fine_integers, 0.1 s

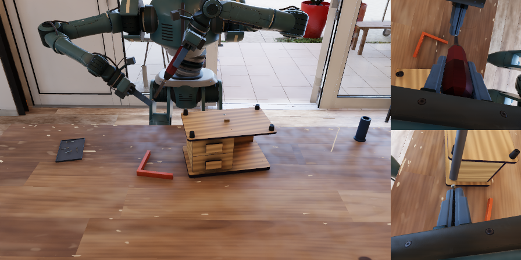R 397 -117 225, 0 77 -64, 91 26 31, 2. L 387 -8 373, 0 -52 -86, -100 0 0, 31. Base. Camera 1442 70 753, -85 -1 -53, -2 100 0
39658,-11730,22481,-13604,-20905,-9761,167,38725,-829,37295,19191,-19143,5375,3127,0,0,0

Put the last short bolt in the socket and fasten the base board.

39505,-11583,22532,-13607,-20906,-9762,0,38706,-815,37397,19179,-19129,5401,0,12,0,0
